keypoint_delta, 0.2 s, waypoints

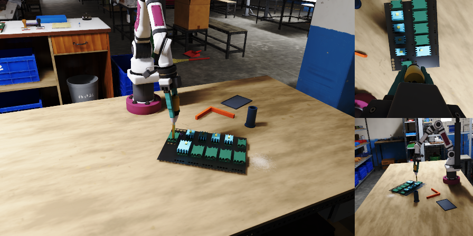R 2 480 949, 19 98 -8, -40 0 -92, 37. Camera 621, 1 47 88, 100 -2 0

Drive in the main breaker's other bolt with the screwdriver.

R500504500486500467514500533
